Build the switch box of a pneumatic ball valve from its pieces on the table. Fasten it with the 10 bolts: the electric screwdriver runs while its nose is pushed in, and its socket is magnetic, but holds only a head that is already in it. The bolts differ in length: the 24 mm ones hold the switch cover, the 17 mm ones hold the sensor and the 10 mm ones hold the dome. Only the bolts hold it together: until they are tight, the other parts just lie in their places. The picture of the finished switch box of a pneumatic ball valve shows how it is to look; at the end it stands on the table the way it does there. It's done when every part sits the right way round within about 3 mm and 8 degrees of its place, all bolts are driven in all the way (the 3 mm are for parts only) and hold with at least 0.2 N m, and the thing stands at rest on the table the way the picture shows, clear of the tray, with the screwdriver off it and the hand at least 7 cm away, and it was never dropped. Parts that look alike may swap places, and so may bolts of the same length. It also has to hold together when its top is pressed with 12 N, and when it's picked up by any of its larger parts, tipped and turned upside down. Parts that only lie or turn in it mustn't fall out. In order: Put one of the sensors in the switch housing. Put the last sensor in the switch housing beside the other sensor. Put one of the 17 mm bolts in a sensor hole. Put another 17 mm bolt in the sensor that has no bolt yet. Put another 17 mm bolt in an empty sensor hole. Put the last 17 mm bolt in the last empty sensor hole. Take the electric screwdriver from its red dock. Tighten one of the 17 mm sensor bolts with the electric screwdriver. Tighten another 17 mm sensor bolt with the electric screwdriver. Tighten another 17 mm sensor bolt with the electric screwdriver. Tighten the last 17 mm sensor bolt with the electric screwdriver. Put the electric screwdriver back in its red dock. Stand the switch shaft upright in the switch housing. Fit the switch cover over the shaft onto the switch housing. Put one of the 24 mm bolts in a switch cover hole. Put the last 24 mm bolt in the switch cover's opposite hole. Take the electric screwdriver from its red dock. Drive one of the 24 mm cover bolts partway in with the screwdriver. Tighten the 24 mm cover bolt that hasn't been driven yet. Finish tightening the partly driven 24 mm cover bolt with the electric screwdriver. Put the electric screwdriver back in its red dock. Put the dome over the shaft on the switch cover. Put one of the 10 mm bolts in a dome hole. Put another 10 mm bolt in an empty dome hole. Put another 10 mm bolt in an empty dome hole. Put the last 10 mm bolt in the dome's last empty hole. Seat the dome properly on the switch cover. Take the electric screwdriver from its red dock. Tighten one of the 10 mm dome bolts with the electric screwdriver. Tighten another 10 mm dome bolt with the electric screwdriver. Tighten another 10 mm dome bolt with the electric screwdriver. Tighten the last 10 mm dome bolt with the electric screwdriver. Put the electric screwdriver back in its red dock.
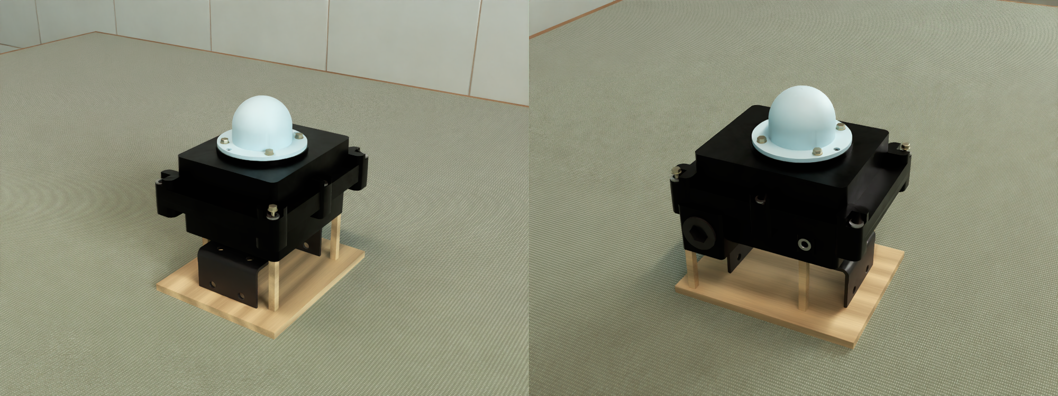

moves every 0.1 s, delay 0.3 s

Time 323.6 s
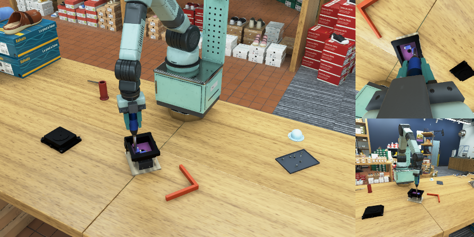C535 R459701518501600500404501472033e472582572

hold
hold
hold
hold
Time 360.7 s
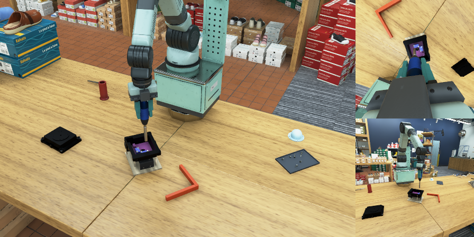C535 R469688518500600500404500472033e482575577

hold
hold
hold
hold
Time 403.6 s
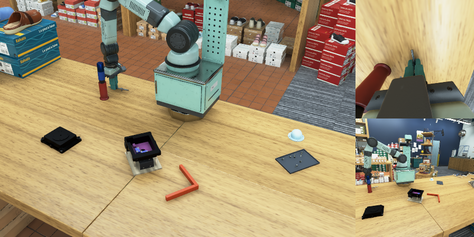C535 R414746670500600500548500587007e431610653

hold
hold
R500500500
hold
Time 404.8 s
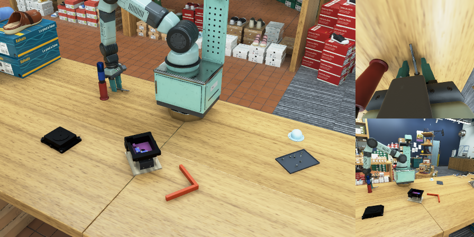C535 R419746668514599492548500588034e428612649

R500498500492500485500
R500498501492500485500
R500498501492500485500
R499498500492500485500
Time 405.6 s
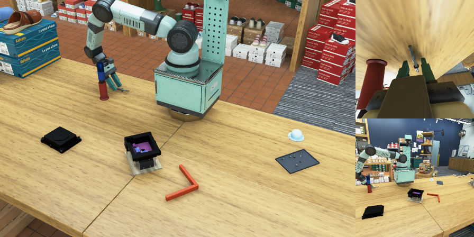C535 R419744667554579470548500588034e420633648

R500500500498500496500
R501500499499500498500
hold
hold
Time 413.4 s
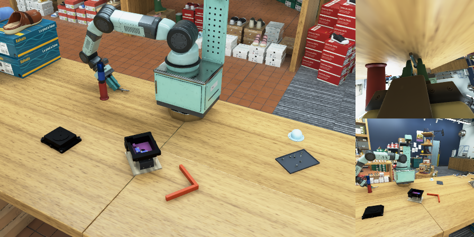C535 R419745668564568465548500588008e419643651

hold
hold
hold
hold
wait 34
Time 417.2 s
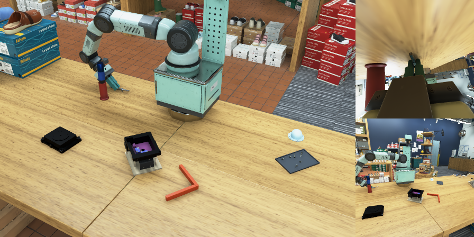C535 R419745668564568465548500588007e419643651

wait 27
R499499499
R499496498
R499488498501500501500
R499480498501499502500
R497471497502497504500
R495463495503496506500
R494456492504495508500
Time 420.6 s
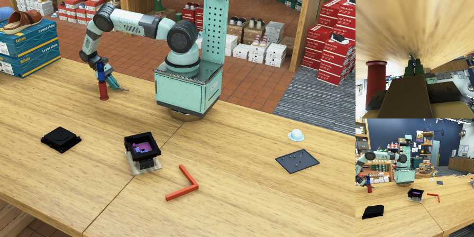C535 R419742667563569465548500588007e419638649

R495452491505494509500
R494451490505494510500
R492448489504494510500
R492449490504494510500
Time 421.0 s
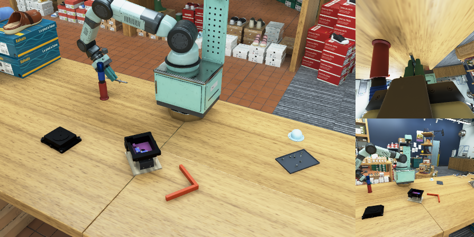C535 R417725664557577473542500591007e423617641

R492452489504494510500
R491458484504495510500
R490467477503494510500
R487479468503494511500
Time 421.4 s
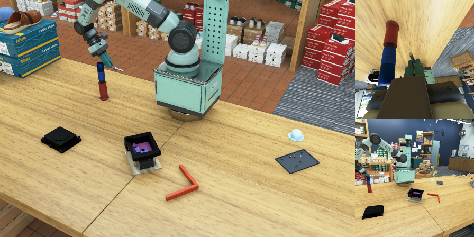C535 R413704660546587483534500594007e435595632

R485490461503495511500
R486496455502495510500
R488499451502494510500
R492500450502495510500
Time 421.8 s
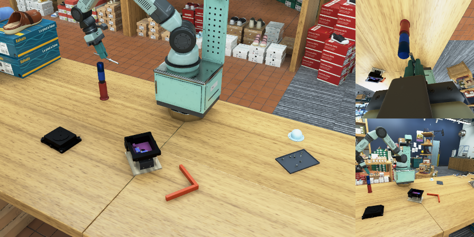C535 R409692651535593490527500596007e443585625

R494501448502495511500
R496501449502494511500
R499500450501494510500
R502500448501495510500
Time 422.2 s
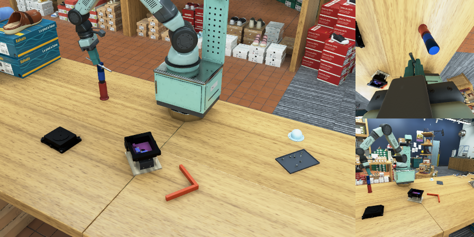C535 R404691627518598497518500598007e452578612

R504500449501495511500
R507500450501494511500
R510500449500494511500
R512500450500495511500
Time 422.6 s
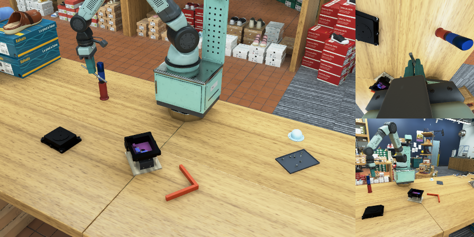C535 R404692605503600500510500600007e461574603

R515500451500495511500
R519499452500494511500
R522499453499494510500
R524499455499494510500
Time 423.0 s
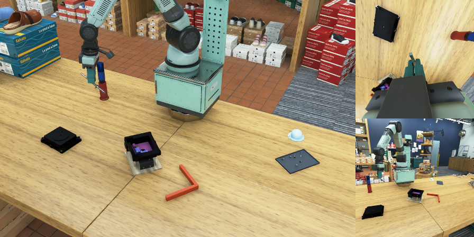C535 R408692584486599500502500600007e470572594

R527498456499494511500
R529498458499495511500
R531498460499495511500
R533499461499494511500
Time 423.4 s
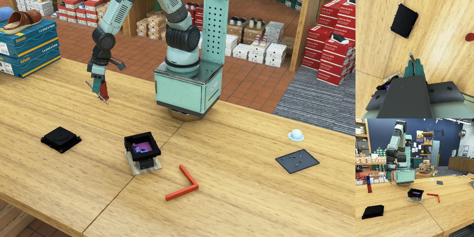C535 R418691564471596498493500600007e483571584

R537499461499494511500
R538499463498494511500
R539499465498494511500
R541499468498494510500
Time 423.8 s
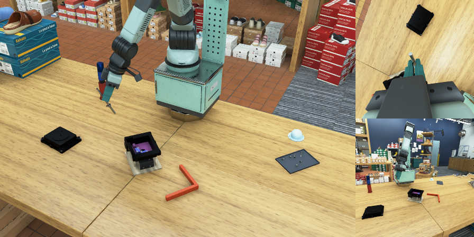C535 R432691547456590493485500599007e505574572

R542500471497494510500
R540505476497494511500
R535511480497494511500
R527521485497494510500
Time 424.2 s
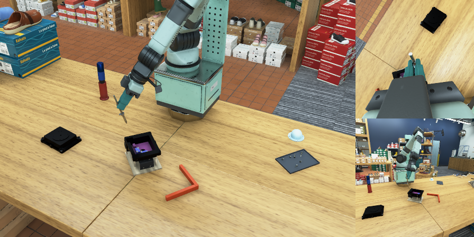C535 R449690532443581486477500597007e534584567

R520530489497495509500
R513533494497496507500
R508533497498497505500
R503526499499498503500
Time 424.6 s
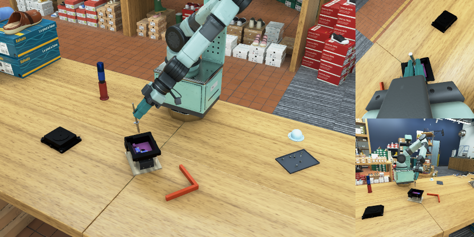C535 R463697525433571478468500595007e557602564

R501520499
R500513500
R500508500
hold
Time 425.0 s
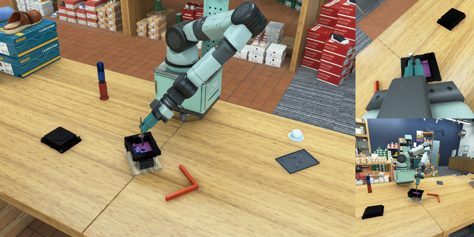C535 R466709523429565473465500594007e564617559

hold
hold
hold
hold
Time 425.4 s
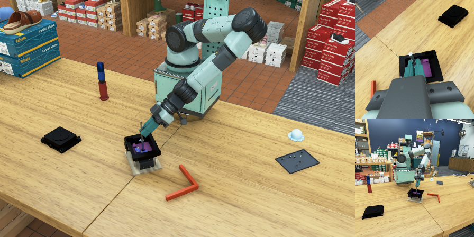C535 R466712523429565473465500594007e564619558

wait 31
R500501500
R499502501
R499503501
R499504501
R499503500
R499503500
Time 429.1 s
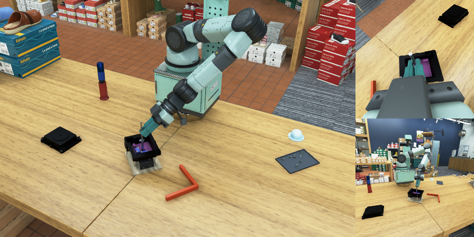C535 R465713523429565473465500594007e564619558

hold
R500502500
R500500500
hold
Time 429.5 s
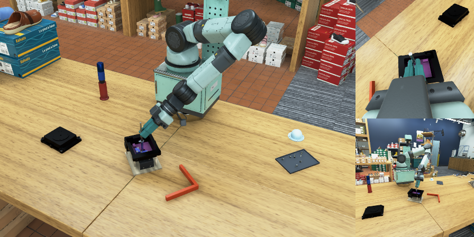C535 R465714523429565473465500594007e563620557

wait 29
R500499500
R500498500
hold
hold
hold
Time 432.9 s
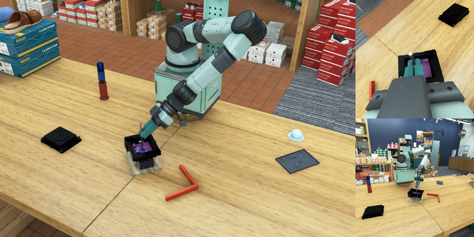C535 R465714523429565473465500594007e563620557

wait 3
R500501500
R500502501
R500503501
R500503500
R500500500500500500500
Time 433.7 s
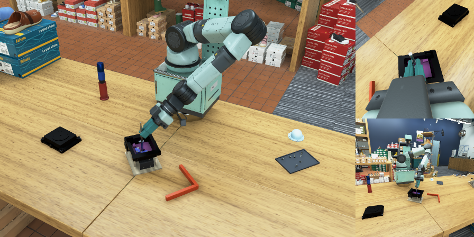C535 R465714523429565473465500594007e563620557

hold
hold
hold
hold
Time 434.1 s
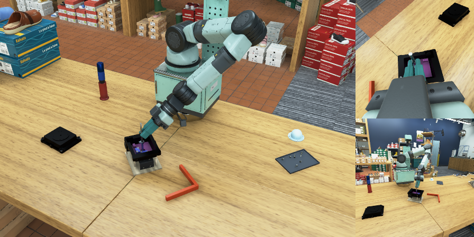C535 R465714523429565473465501594007e563620557

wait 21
R500499500500500501500
R501498500
R501498501
hold
hold
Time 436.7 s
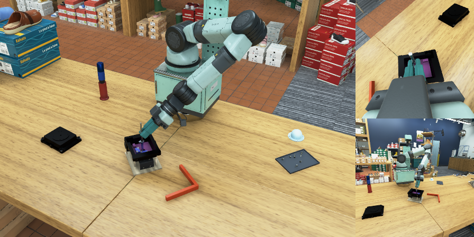C535 R465714523429565473465500594007e564621558

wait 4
R500501499
R500502499
R500502500
R500502500
R500502500
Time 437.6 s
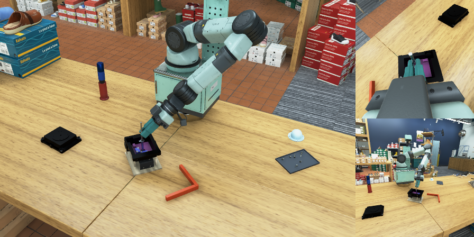C535 R465714523429565473465500594007e564621558

R500502500
R500503500
R500503500
R500502500
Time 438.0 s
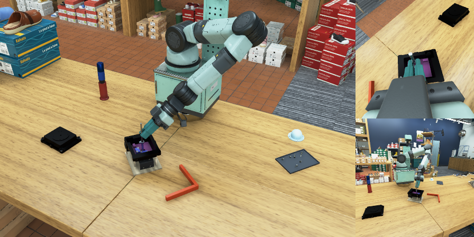C535 R465715523429565473465500594007e564622557

R500502500
R500503500
R500504500
R500506500
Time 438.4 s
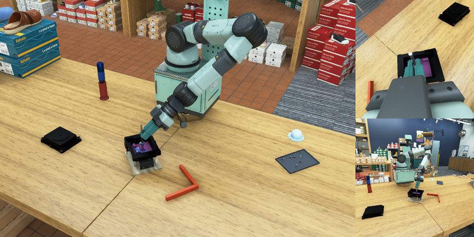C535 R465716523429565473465500594007e564623557

R500506500
R500506500
R500505500
R500500500
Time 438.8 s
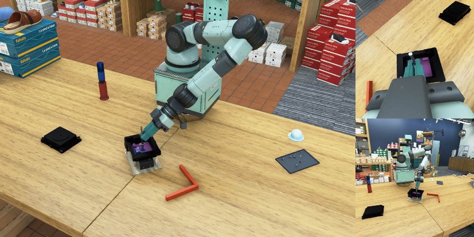C535 R465718523429565473465500594007e565625556

hold
hold
hold
hold
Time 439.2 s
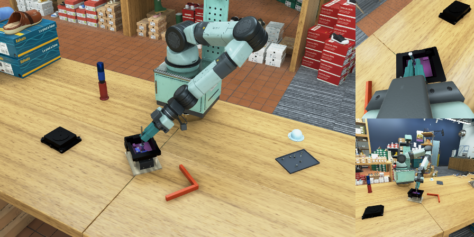C535 R465718523429564473464500593007e565625556

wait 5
R500501500
R500503499
R500506500
R500500500
hold
hold
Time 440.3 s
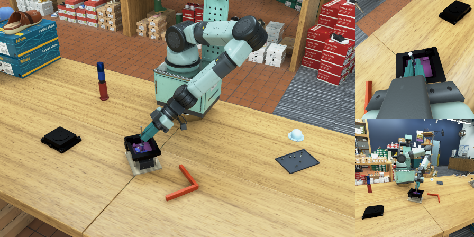C535 R465719523428564473465500594007e565626556

hold
hold
hold
hold
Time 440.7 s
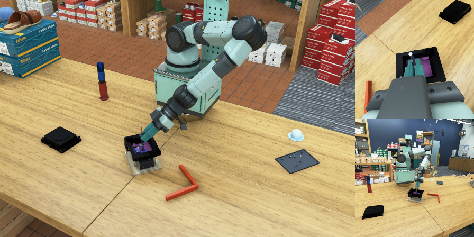C535 R465719523429565473465500594007e564625556

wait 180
R500499500
hold
hold
hold
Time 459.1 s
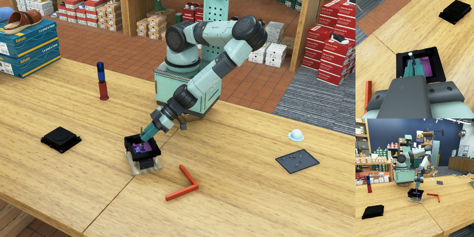C535 R465718523429565473465500594007e564625556

R500501500
R500502500
R500502500
R500500500
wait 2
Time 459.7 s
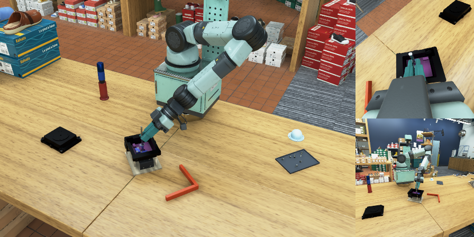C535 R465719523429565473465500594007e565625556

hold
hold
hold
hold
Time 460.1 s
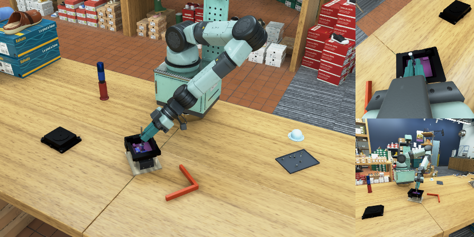C535 R465719523429565473465500594007e564625556

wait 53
R501499500
R501498501
hold
hold
hold
hold
hold
hold
hold
hold
hold
hold
hold
hold
hold
hold
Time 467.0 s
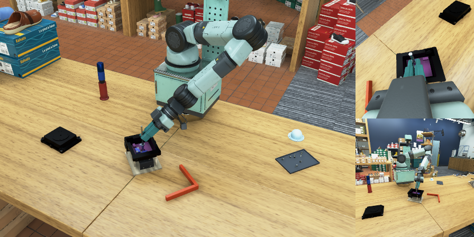C535 R466718523429564472464501593007e565625556

hold
R501501500
R501502500
R501502500
R501502500501500499500
R501503500
R501503500
R501503501
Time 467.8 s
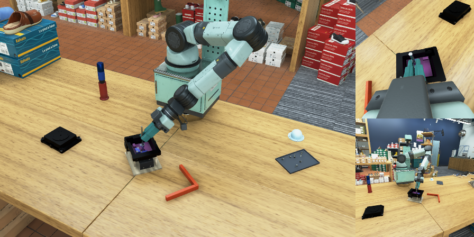C535 R466719523428564473465500594007e565625556

R501503500
R501505500
R501506500
R501506500
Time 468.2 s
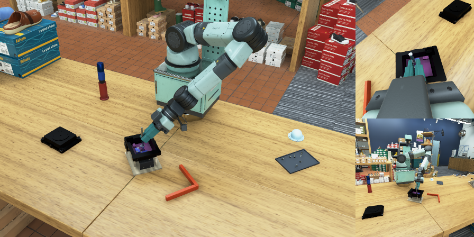C535 R466720523429564473465500594007e565627556

R501505500
R501504500
R501504500
R501504500
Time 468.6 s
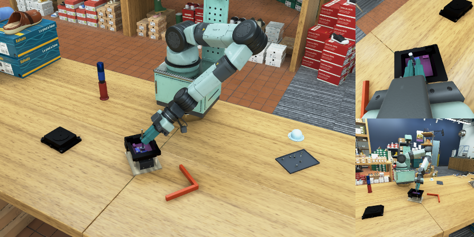C535 R466722523429565473465500594007e565628555

R501503500
R501502500
R501502500
R501503500
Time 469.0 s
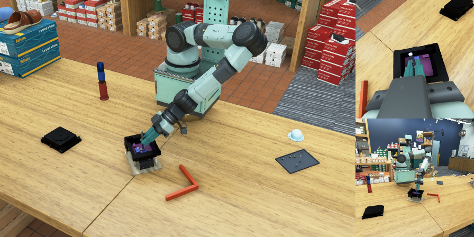C535 R466724523429565473465500594007e565630554

R501503500
R500500500500500500500
hold
hold
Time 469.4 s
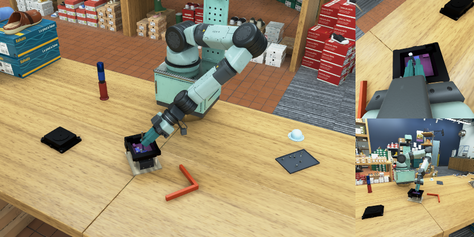C535 R466724523428564473465500594007e565631554

hold
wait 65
R500500500500500500515
hold
hold
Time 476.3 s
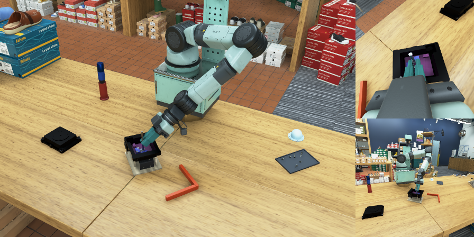C535 R466724523429565473465500594007e565631554

hold
R501500500500500499500
R500500500501500498500
R500499501502500496500
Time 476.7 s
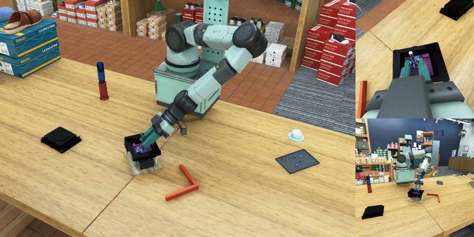C535 R466724523429565473465500594022e565631554

R499497501503500492500
R500495500505500487500
R499494499506500484500
R499494499506500484500
